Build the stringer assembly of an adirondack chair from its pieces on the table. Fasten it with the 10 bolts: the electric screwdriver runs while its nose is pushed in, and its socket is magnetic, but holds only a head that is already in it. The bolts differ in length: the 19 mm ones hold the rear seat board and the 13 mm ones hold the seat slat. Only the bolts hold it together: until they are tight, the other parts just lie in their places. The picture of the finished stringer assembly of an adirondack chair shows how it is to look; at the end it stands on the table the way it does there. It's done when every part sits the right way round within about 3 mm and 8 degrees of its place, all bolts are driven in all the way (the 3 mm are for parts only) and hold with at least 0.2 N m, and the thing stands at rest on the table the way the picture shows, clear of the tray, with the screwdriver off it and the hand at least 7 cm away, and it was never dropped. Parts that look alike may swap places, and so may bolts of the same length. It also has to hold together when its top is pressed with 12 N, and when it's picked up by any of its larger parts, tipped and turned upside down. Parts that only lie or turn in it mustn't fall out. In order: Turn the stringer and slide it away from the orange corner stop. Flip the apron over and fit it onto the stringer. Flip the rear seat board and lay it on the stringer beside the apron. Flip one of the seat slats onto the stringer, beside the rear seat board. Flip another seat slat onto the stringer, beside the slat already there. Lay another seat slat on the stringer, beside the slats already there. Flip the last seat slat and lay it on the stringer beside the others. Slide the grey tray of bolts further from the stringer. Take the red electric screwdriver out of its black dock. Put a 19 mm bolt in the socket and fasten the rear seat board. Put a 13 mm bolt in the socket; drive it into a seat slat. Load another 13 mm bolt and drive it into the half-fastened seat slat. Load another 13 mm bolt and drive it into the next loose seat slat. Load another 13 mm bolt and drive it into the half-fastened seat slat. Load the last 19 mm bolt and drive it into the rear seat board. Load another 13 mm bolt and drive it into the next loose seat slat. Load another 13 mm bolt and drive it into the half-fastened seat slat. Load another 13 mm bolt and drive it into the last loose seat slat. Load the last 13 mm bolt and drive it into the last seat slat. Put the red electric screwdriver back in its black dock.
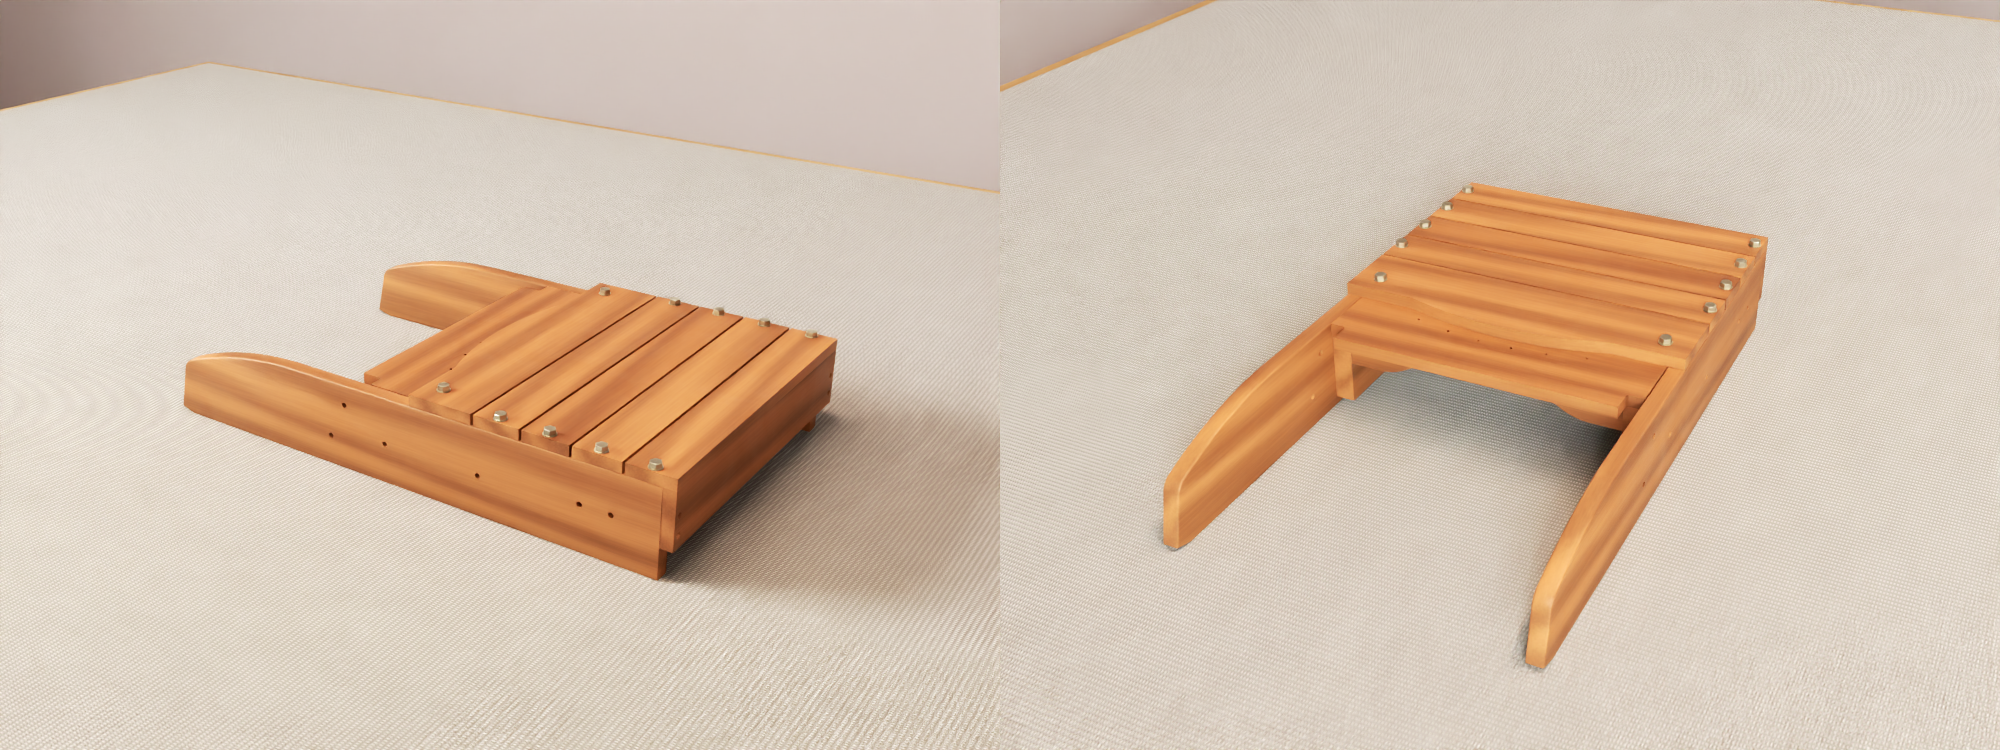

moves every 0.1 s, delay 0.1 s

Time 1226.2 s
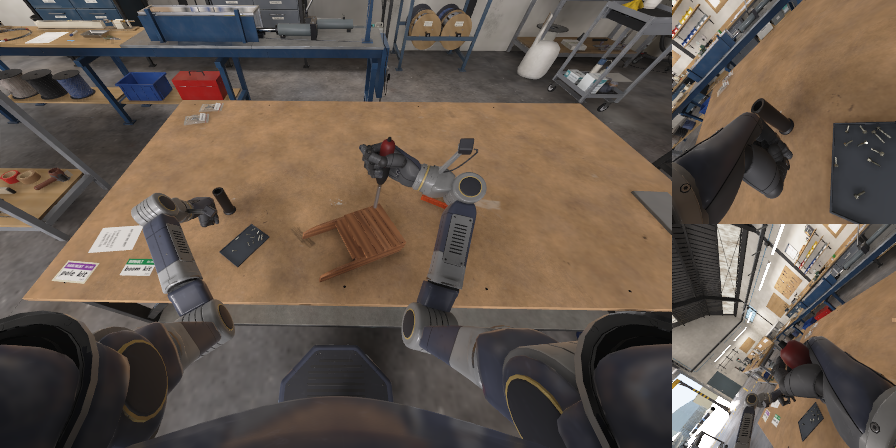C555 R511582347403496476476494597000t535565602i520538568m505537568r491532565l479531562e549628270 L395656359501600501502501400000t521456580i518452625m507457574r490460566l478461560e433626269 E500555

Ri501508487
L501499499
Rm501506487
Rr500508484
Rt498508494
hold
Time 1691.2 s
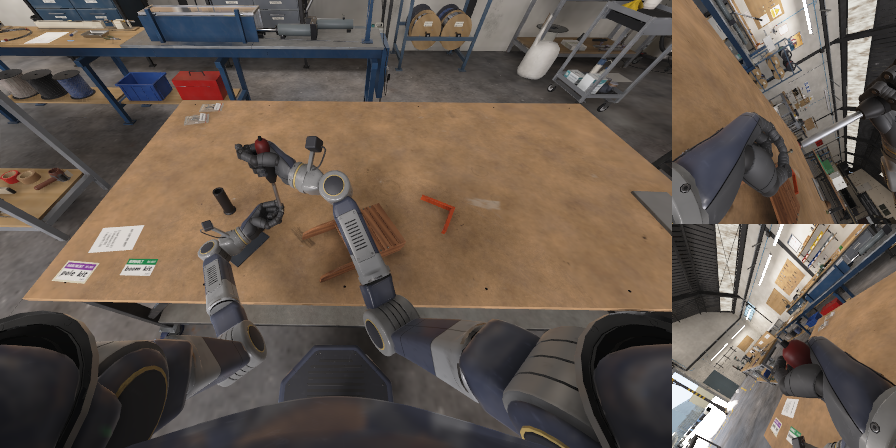C555 R443582347403498476476495597000t535565602i520539567m505537567r491533563l478531560e529623272 L461633352598480501501500400000t517459606i519447608m506455563r490457556l478458551e450631259 E500555

R503504499t499503497r499509492
R503506499
R503506499
R503504499
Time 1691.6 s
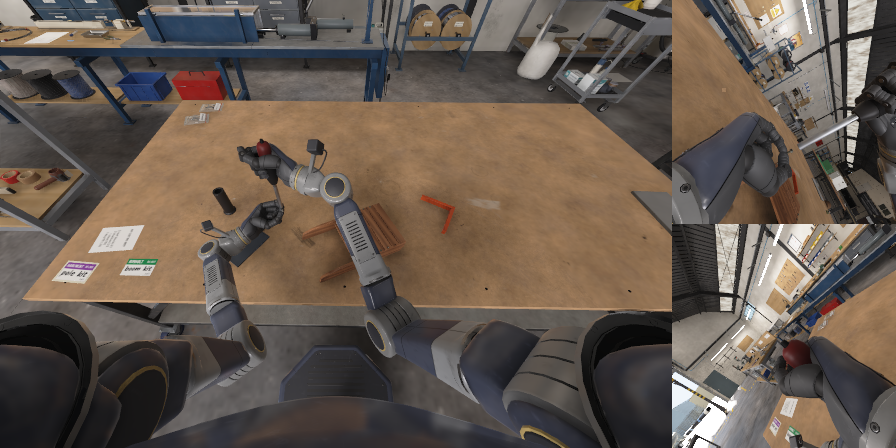C555 R444584347403498476476495597000t535565601i520539567m505537567r491533563l478531560e530623271 L461633352598480501501500400000t517459606i519447608m506455563r490457556l478458551e450631259 E500555

R502503499
R501503499t499503499i500508489
R501502499
R501502498
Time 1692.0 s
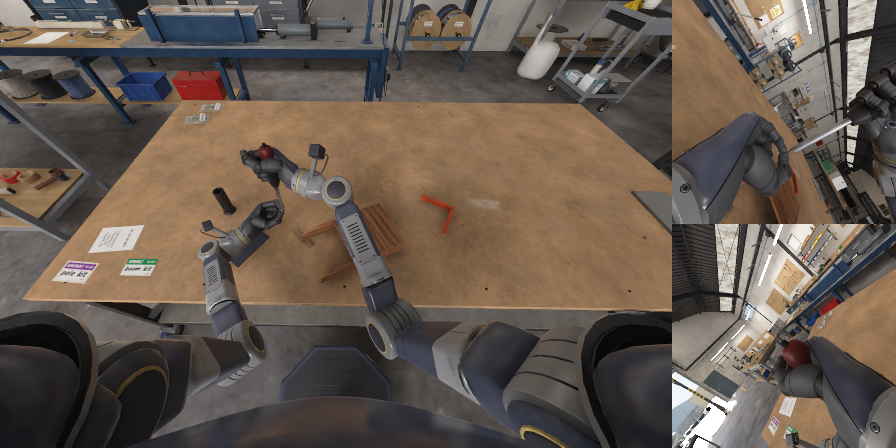C555 R444587348403498476476495597000t535566601i520539567m505537567r491533563l478531560e530624270 L461633352598480501501500400000t517459606i519447608m506455563r490457556l478458551e450631259 E500555

R500503498m501506491
R499503498r498509492 L501498499
R499504499
hold
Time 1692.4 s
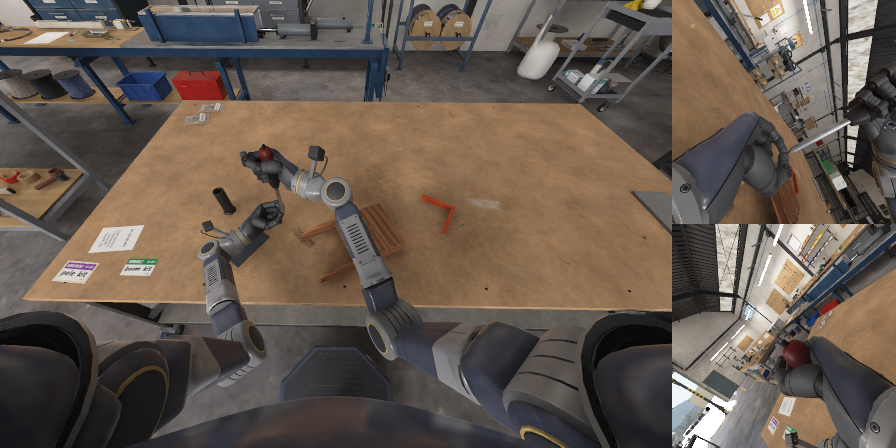C555 R444587347403498476476494597000t534565602i520539567m506537567r491533563l478531560e530624270 L461634352598480501501500400000t517459606i519447608m506455563r490457556l478458551e450631259 E500555

R500503498i501507489
Rm500506491
Rr499509492
hold
